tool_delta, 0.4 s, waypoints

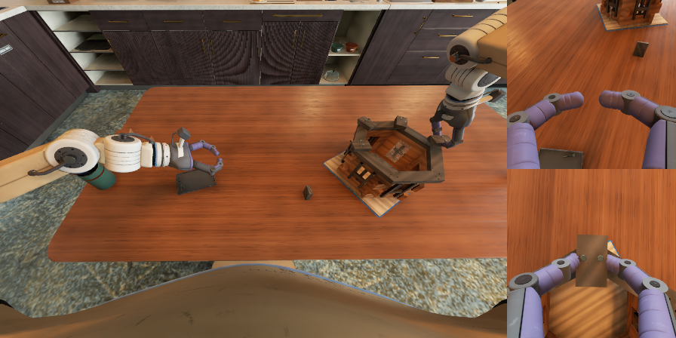R 596 386 384, 48 88 0, 1 -1 -100, 21, tips 0 -19 144, 0 19 145. L -100 403 323, 79 50 36, 41 0 -91, 15, tips 0 16 130, 0 -15 131. Base. Head 0 55. Camera 584, 0 82 57, 100 0 0

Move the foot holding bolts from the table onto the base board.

R500500509500500500485t500523489i500465481 L500500500500500500499t500500499i500500500 B500500500 E500500
